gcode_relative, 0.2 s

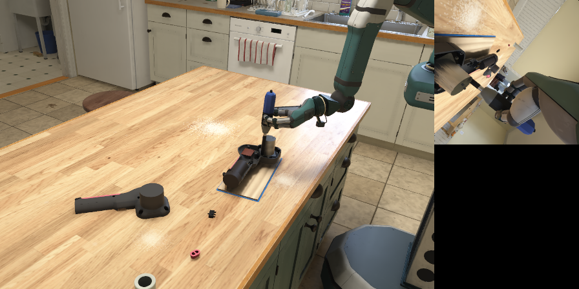R 489 418 181, 98 17 -13, -18 98 -8, 26, tips 15 26 124, 23 67 125, 6 66 125. Base. Camera 85 1429 653, 44 -76 -47, -85 -52 4

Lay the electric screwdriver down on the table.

G91 G1 X0.7 Y-0.7 Z3.6 A0.0 B0.0 C0.0 S11.2
